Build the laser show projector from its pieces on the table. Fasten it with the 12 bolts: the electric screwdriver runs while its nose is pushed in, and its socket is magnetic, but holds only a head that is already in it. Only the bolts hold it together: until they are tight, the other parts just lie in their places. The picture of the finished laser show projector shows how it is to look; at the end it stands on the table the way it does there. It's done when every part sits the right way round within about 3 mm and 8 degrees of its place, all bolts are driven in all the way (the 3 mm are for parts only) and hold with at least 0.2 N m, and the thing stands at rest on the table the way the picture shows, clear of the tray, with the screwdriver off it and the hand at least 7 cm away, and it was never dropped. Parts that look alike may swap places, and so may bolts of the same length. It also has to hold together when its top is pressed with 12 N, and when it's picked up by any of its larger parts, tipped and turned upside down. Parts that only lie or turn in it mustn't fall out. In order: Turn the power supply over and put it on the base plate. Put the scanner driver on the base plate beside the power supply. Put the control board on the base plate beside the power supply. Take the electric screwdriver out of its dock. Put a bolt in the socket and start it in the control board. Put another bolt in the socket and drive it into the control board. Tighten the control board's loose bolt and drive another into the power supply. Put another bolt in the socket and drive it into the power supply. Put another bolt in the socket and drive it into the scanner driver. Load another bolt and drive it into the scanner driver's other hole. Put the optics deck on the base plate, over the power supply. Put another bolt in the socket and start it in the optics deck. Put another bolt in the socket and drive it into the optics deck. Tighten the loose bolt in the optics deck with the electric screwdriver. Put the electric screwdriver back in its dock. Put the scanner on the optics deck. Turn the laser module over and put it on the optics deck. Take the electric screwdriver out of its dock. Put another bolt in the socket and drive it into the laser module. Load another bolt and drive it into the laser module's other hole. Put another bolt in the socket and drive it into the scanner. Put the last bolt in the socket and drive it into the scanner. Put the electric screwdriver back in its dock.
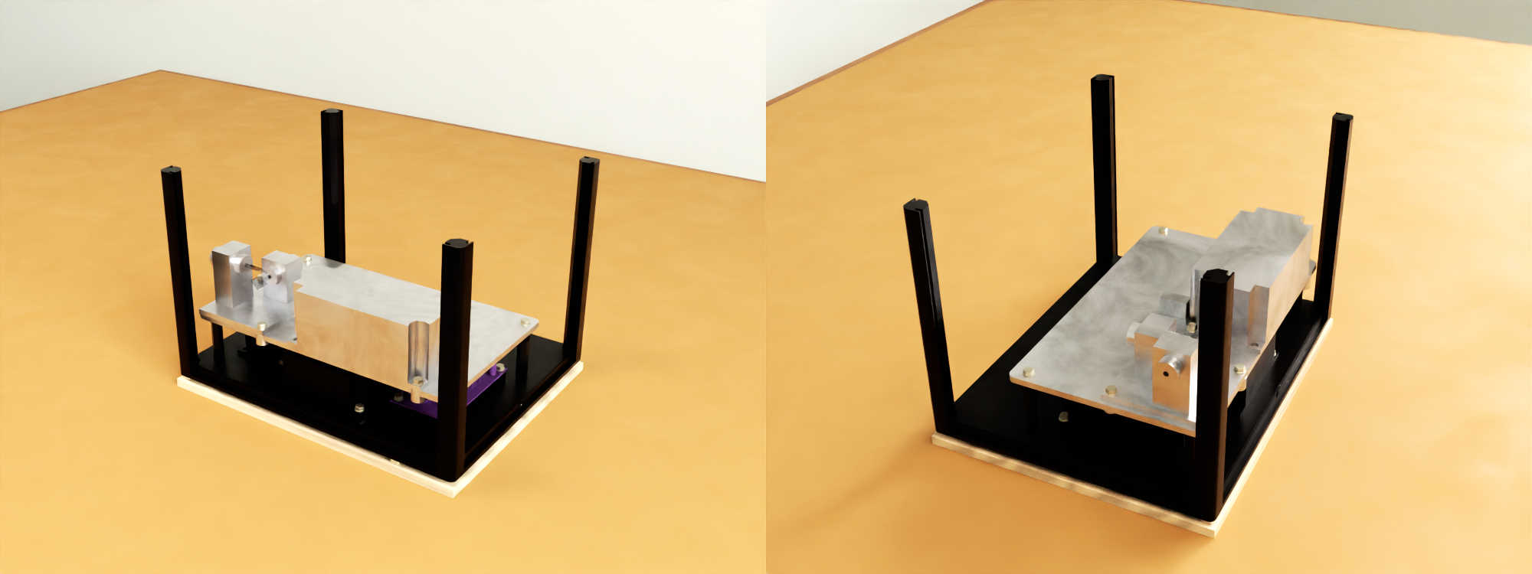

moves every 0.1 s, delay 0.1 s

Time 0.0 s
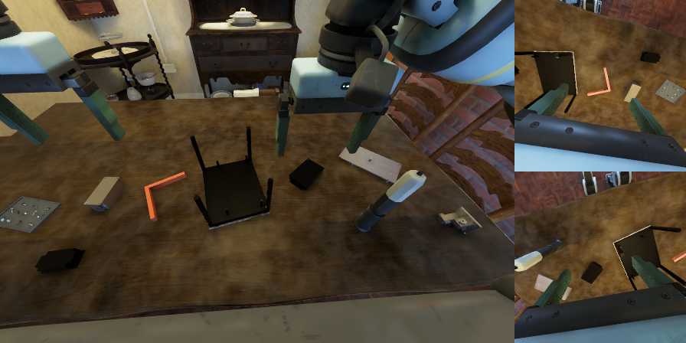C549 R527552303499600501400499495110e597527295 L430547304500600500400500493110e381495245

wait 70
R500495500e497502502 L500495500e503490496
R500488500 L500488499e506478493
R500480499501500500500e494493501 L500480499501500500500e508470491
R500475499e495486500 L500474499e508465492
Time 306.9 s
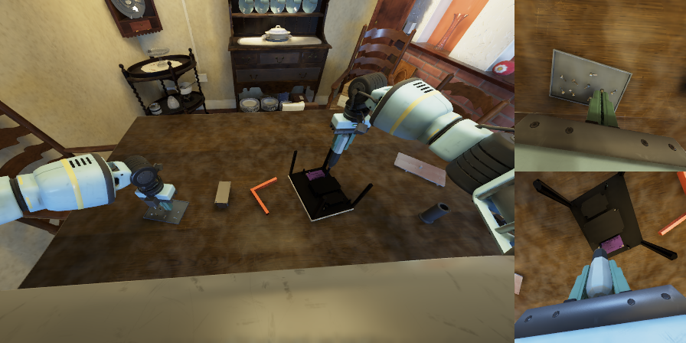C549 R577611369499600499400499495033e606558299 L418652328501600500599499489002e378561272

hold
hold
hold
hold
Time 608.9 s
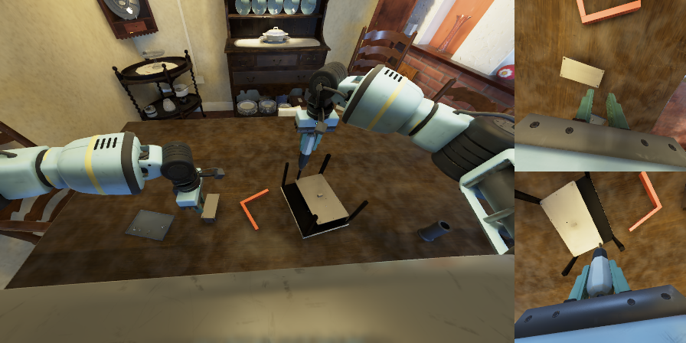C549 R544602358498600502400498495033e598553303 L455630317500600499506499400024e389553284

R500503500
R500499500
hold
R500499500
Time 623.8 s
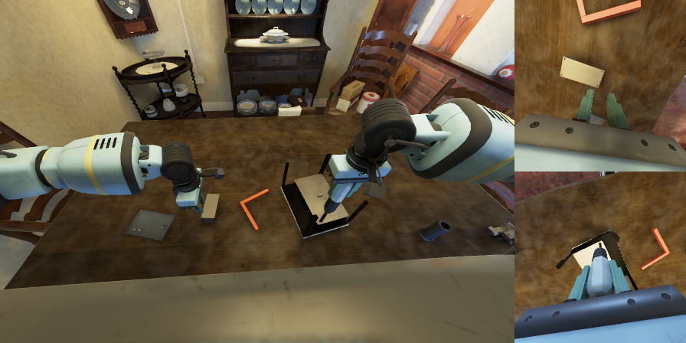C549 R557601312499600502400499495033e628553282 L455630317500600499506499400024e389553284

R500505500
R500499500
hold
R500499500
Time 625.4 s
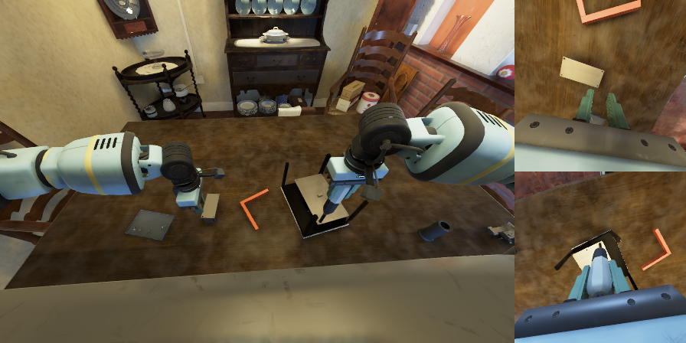C549 R556603312499600502400499495033e627554283 L455630317500600499506499400024e389553284

hold
hold
hold
hold
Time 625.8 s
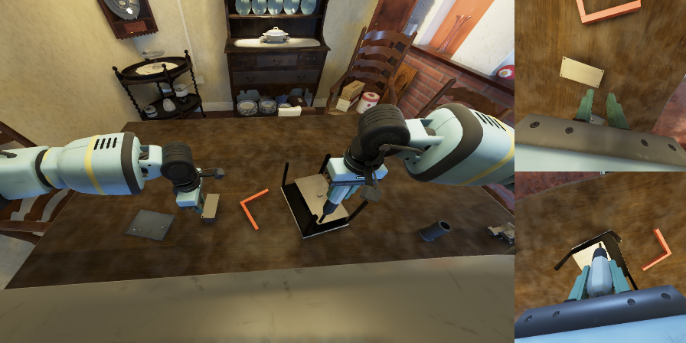C549 R556603312499600502400499495033e627554283 L455630317500600499506499400024e389553284

hold
hold
R500503500
R500504500
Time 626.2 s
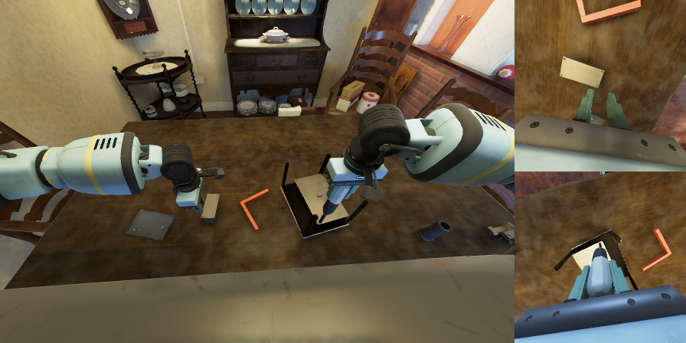C549 R556603312499600502400499495033e627554283 L455630317500600499506499400024e389553284

hold
hold
R500504500
hold
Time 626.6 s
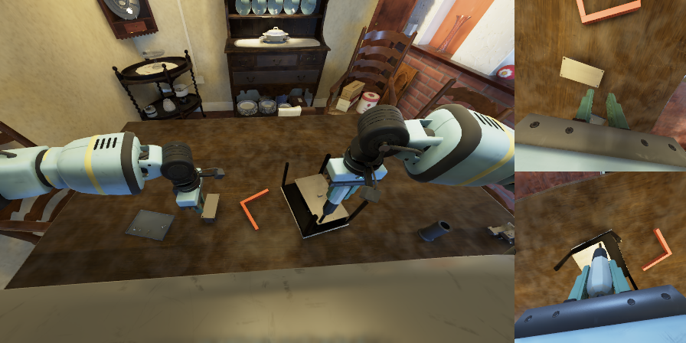C549 R556604312499600502400499495033e627554283 L455630317500600499506499400024e389553284

hold
R500504500
hold
R500504500
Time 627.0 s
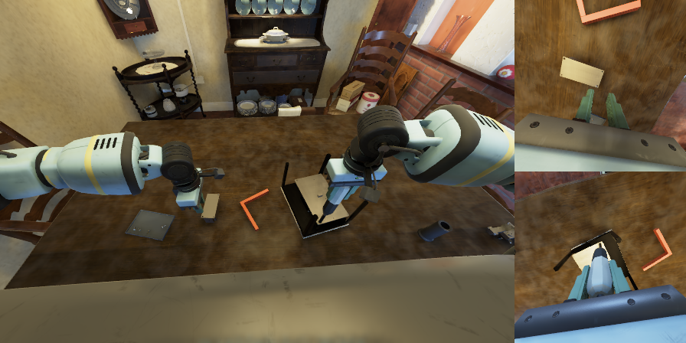C549 R556604312499600502400499495033e627555283 L455630317500600500506499400024e389553284

hold
R500504500
hold
R500505500500500500500
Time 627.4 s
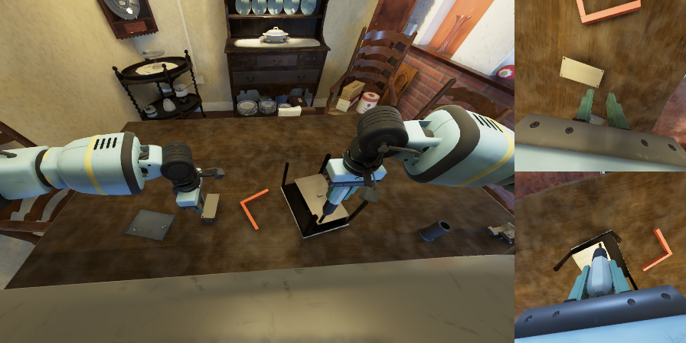C549 R556604312499600502400499494033e627555283 L455630317500600499506499400024e389553284

hold
hold
hold
hold
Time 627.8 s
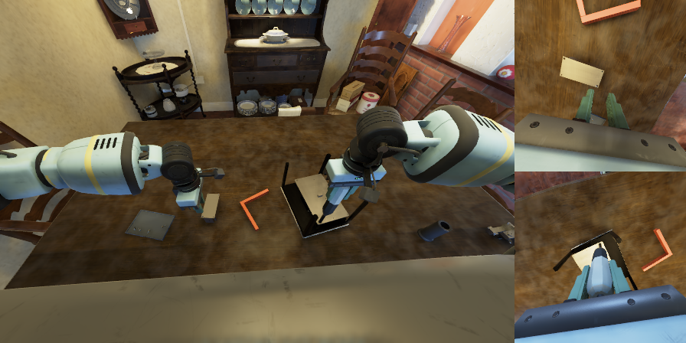C549 R556604312499600502400499494033e627555283 L455630317500600500506499400024e389553284

R501504500
hold
hold
hold
hold
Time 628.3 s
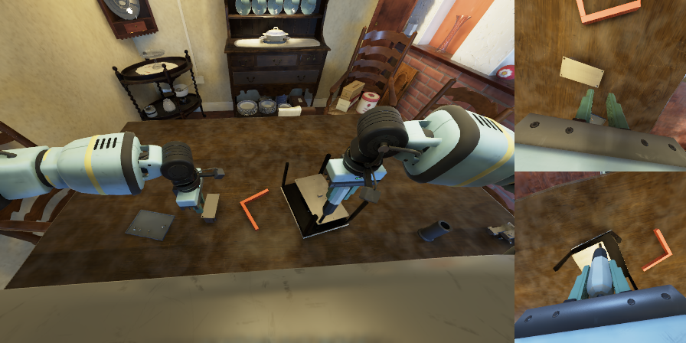C549 R556604312499600502400499494033e627555283 L455630317500600499506499400024e389553284

hold
hold
hold
hold
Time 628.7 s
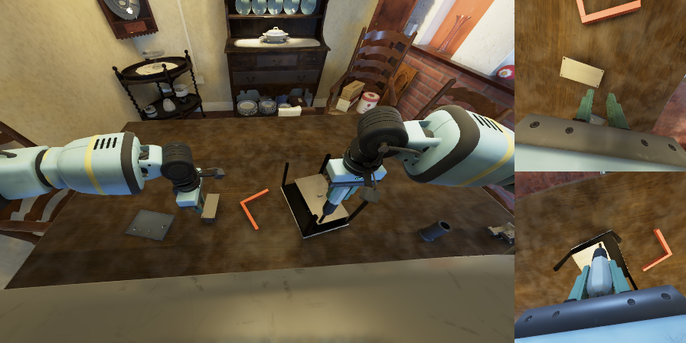C549 R556604312499600502400499494033e627555283 L455630317500600500506500400024e389553284

hold
hold
hold
R500505500
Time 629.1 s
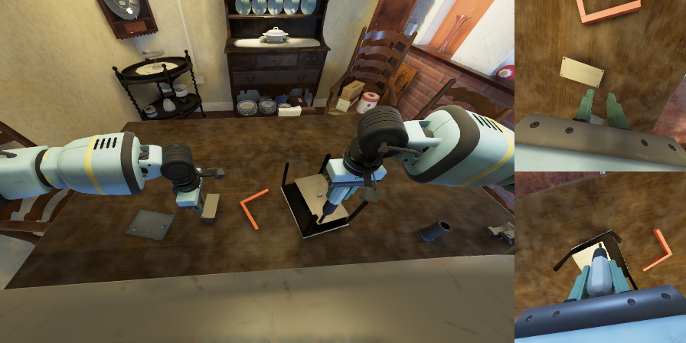C549 R556604312499600502400499494033e627555283 L455630317500600500506500400024e389553284

hold
hold
hold
hold
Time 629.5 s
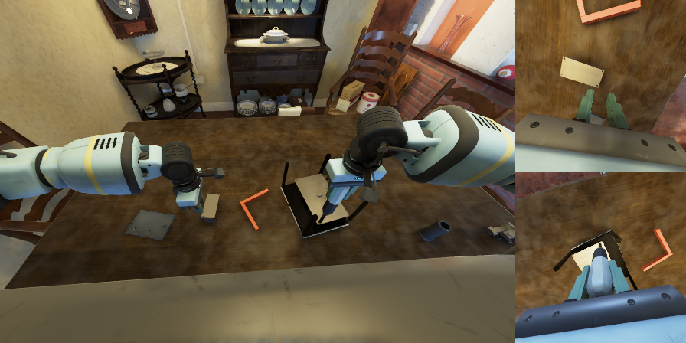C549 R556604312499600502400499494033e627555283 L455630317500600500506500400024e389553284

hold
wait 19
L500499500
R500503499 L500495500
R501502499 L501488500
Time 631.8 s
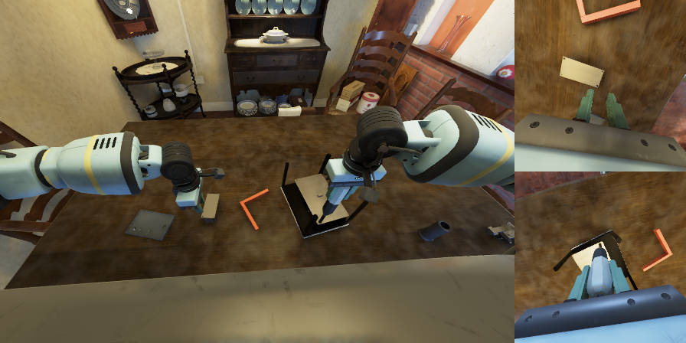C549 R556604312499600502400499494033e627555283 L455629317500600500506499400024e389553284

R501500499 L501479500
R501499500 L500471501
R501495500 L499467501
R501492500 L499469499
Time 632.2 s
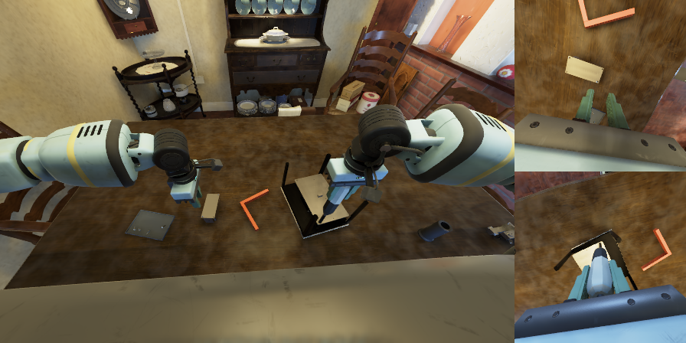C549 R556603312499600502400499494033e627554282 L455619317500600500507500400024e388549283

R501486500 L500476499e499486499
R500482501 L499484500
R500479501
R501477501 L500499500
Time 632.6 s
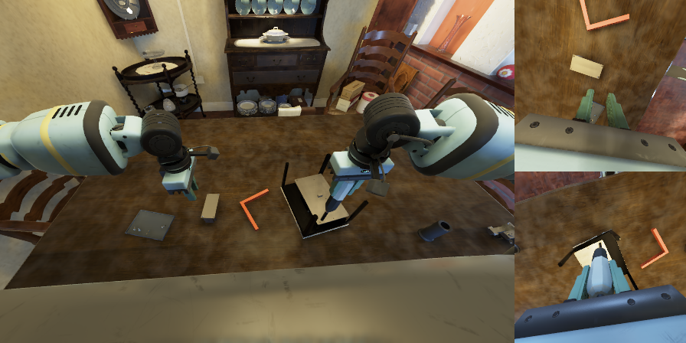C549 R557598312499600502400499494033e627552283 L455609317500600500506500400024e387543283

R501474502
R502473503 L500500500
R507471506
R513470510
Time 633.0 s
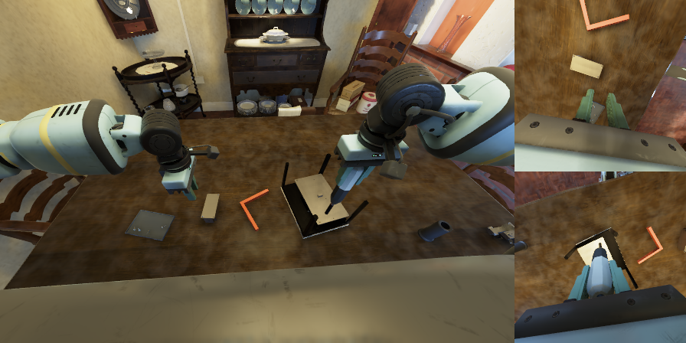C549 R558586313499600502400499494033e627548283 L455609317500600499506499400024e387543283

R519471516500501500500
R521474519499501500500e504483494
R521477519e504481494
R519479516
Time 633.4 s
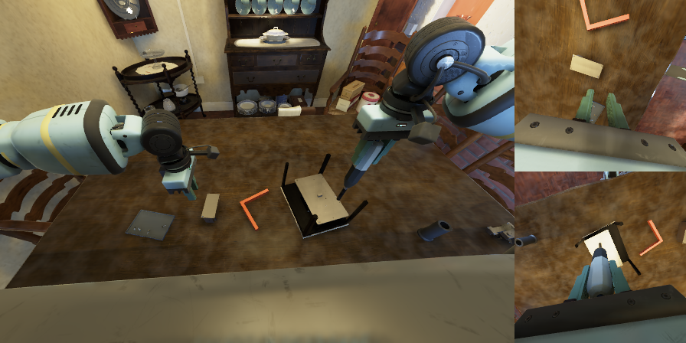C549 R566575321499600501400499495033e628543282 L455610317500600500506500400024e387543283

R514487511e502493498
R508490507
R503496503500501500500
hold
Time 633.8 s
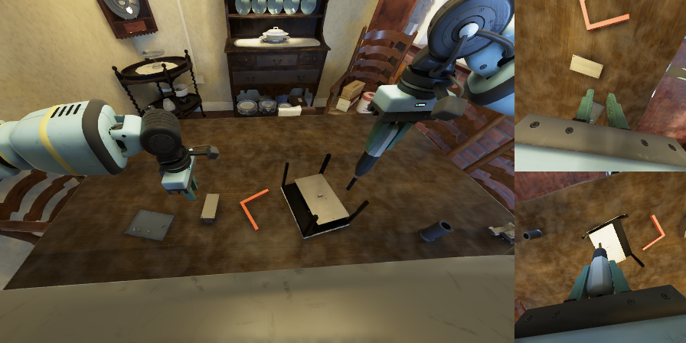C549 R571569324499600501400499495033e629538280 L455609316500600499506499400024e387543282

R500499500
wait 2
B500498500
B499495500
B498492500
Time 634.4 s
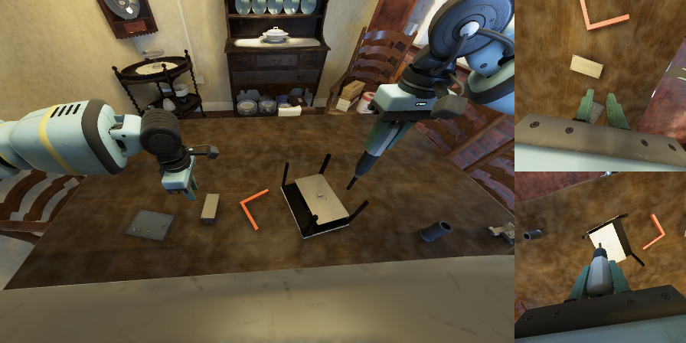C549 R571569324499600501400499496033e629538280 L455609317500600499506499400024e387543282

B498488500
B497484500
B496480500
B496477500
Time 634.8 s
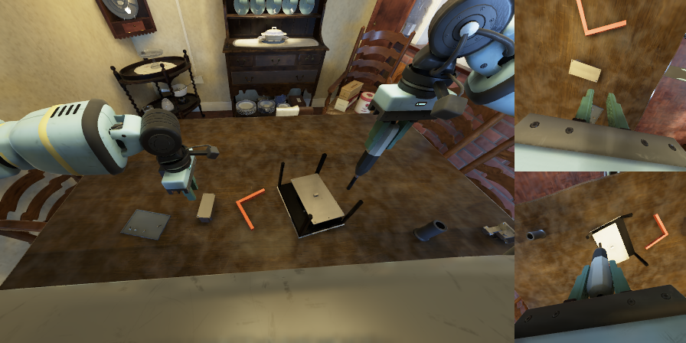C549 R571569324499600501400499496033e630538280 L455609317500600499506499400024e387543282

B496474500
B495472501
B494470501
B494467500
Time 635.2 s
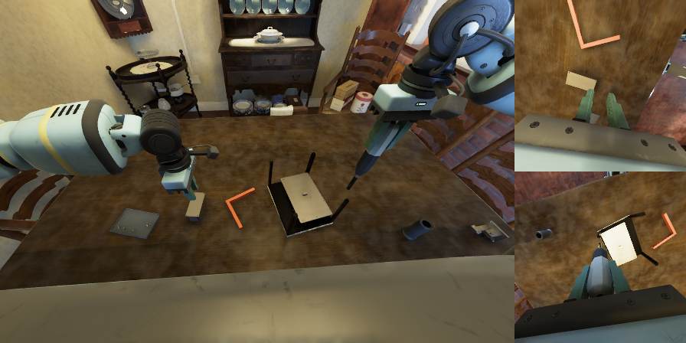C549 R571569324499600501400499496033e629538280 L455609317500600499506499400024e387543282

B494465500
B494464500
B493463500
B493462500
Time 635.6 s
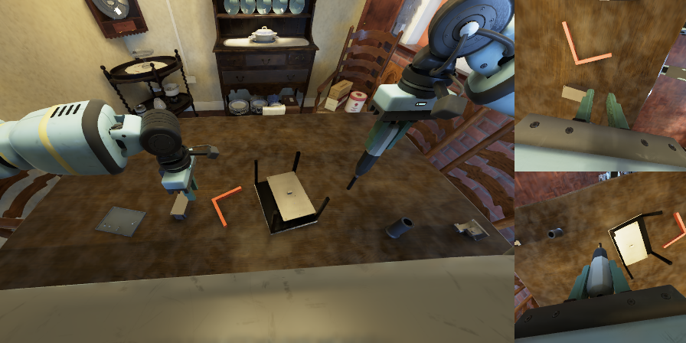C549 R571569324499600501400499496033e629538280 L455609317500600499506499400024e387543282

B493461501
B493462501
B493462500
B493463500
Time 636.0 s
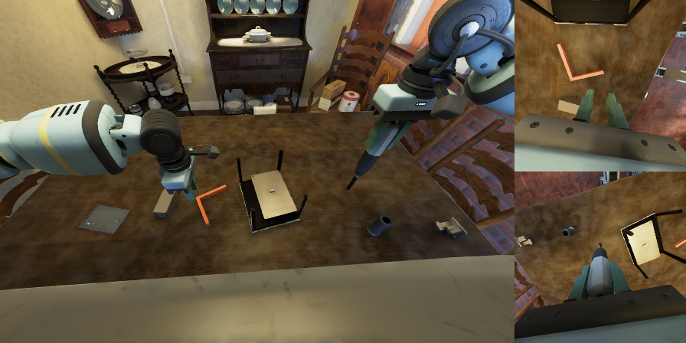C549 R571569324499600501400499496033e629538280 L455609317500600499506499400024e386543282

B493464500
B494465500
B494466500
B494468500
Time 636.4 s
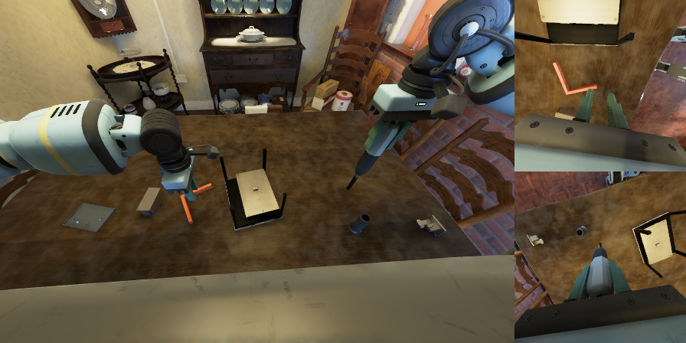C549 R571569324499600501400499496033e629538280 L455609317500600499506499400024e387543283

B495471501
B496474501
B496477500
B496480500
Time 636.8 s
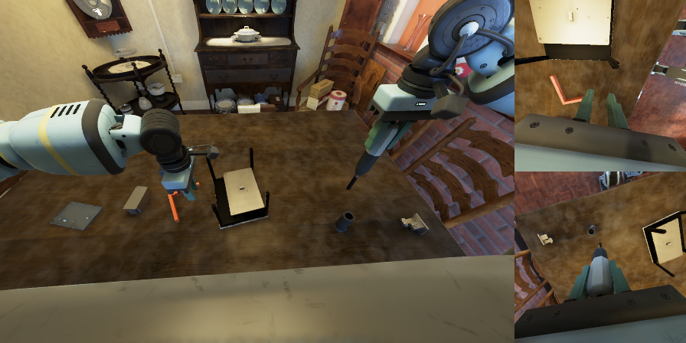C549 R571569324499600501400499496033e629538280 L455609317500600500506499400024e386543283

B496483500
B497486500
B498489500
B499493500
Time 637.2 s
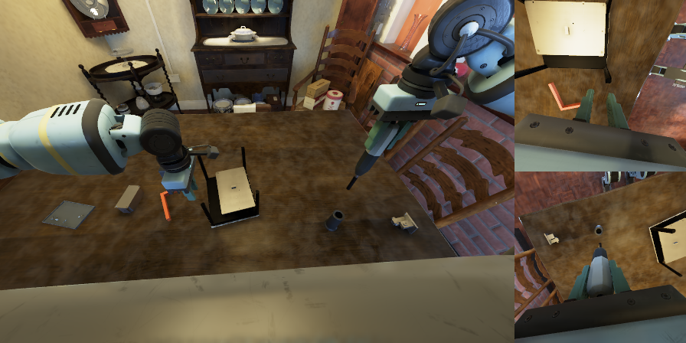C549 R571569324499600501400499496033e629538280 L455609317500600499506499400024e386543283

hold
hold
hold
hold
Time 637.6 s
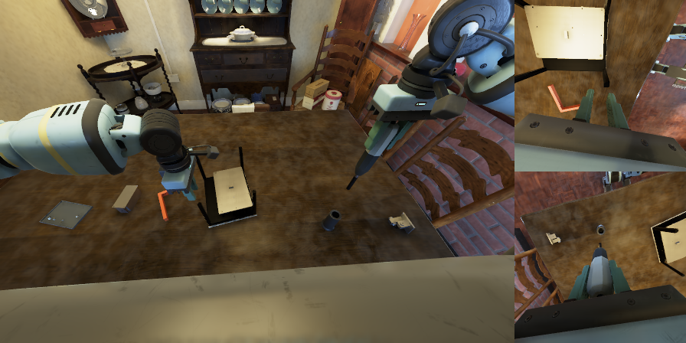C549 R571569324499600500400499496033e629538280 L455609317500600499506499400024e387543282

hold
hold
hold
hold
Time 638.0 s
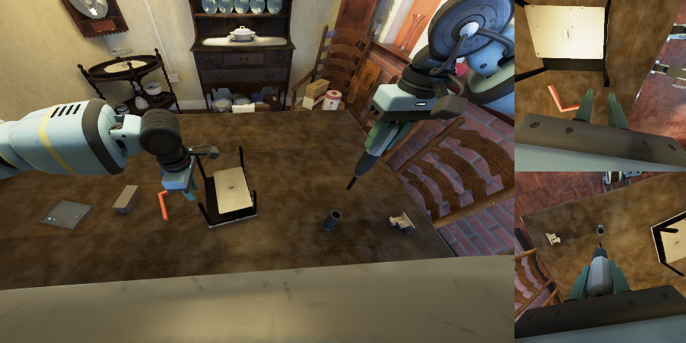C549 R571569324499600501400499496033e629538280 L455609317500600499506499400024e387543282

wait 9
R499502498
R499507496
R499514492
R498520489
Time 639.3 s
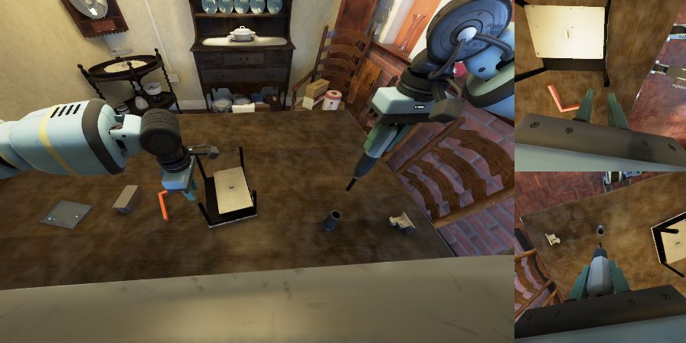C549 R571571324499600501400499496033e630539280 L455609317500600499506499400024e387543282

R498527488501500500500
R497530488
R497528488
R497523490
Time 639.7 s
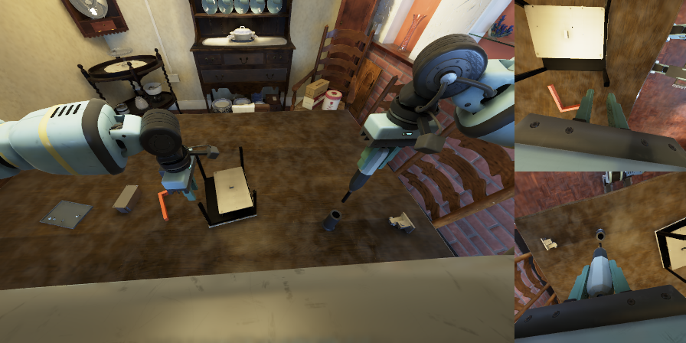C549 R570582319499600502400499496033e632543277 L455609317500600499506499400024e387543282

R498515494
R499509497
hold
R500500499
